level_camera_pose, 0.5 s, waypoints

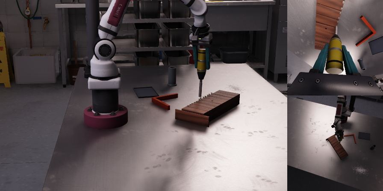R 233 431 1752, 10 97 23, -89 -1 45, 37. Camera 621, 0 30 95, 100 1 0
R558608688510597523411499545037

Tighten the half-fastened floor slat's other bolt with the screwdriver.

R557607686515595528411501545027
